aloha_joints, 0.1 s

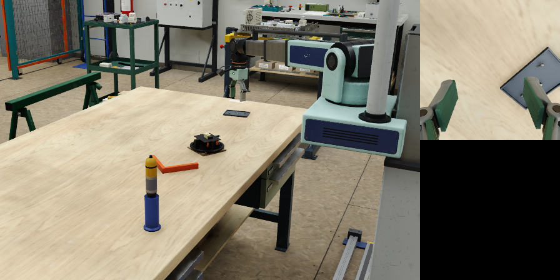R joints 40 84 140 140 0 -84 -95, 612 -474 870, 1 0 -100, 81 -58 0, 70. Torso joints 685. Base. Camera -197 1681 1488, 38 -86 -34, -91 -41 2
[0.703, 1.466, 0.140, 0.140, 0.005, -1.465, -1.652, 0.73, 0.685, 0.000, 0.000, 0.000]

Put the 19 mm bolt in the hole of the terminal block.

[0.762, 1.475, 0.163, 0.163, 0.002, -1.471, -1.711, 0.73, 0.685, 0.000, 0.000, 0.000]
